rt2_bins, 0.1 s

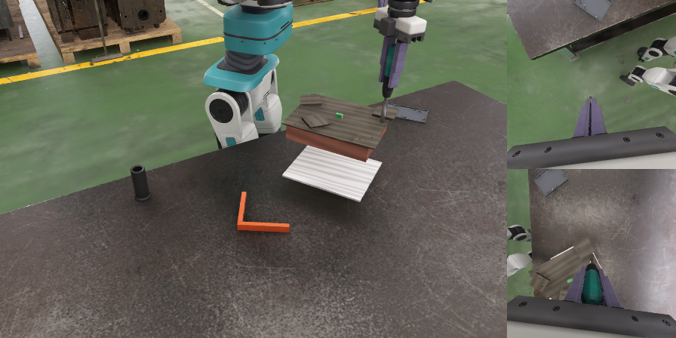R 557 -359 311, 0 -1 -100, 75 -67 1, 27. L 398 391 262, 0 1 -100, -76 -65 0, 2. Base. Camera 673 -1458 802, -33 73 -59, 91 41 0

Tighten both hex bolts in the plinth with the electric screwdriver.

0 128 128 128 127 128 161 255 128 128 128 128 128 128 255 128 128 128
